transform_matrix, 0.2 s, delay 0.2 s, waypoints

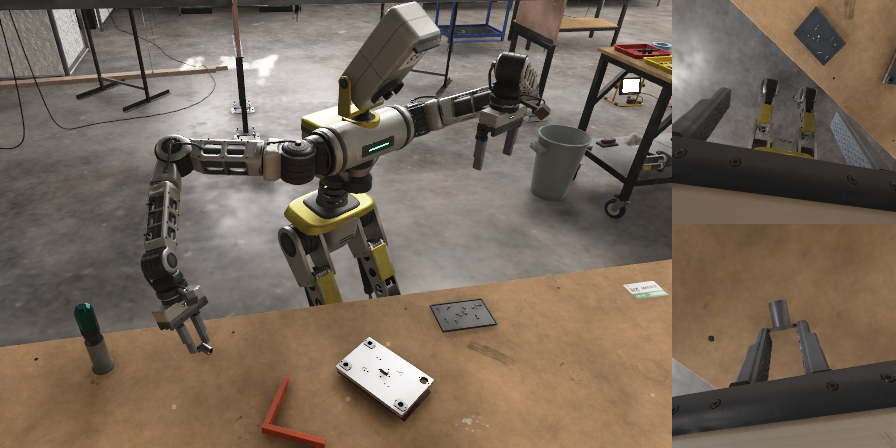R 152 -592 45, 43 9 -90, 32 -95 6, 29. L 392 98 400, 1 0 -100, 0 -100 0, 110. Base. Camera 944 -883 925, -62 55 -57, 65 76 2
right matrix: 0.845 0.320 0.429 0.152 0.314 -0.945 0.088 -0.592 0.434 0.061 -0.899 0.045; gripper: 0.029
left matrix: 1.000 -0.002 0.010 0.392 -0.002 -1.000 0.002 0.098 0.010 -0.002 -1.000 0.400; gripper: 0.110
base: 0.000 0.000 0.000

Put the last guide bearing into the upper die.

right matrix: 0.786 0.454 0.420 0.218 0.536 -0.839 -0.096 -0.530 0.309 0.301 -0.902 0.065; gripper: 0.000
left matrix: 1.000 -0.002 0.010 0.392 -0.002 -1.000 0.001 0.098 0.010 -0.001 -1.000 0.400
base: 0.000 0.000 -0.001
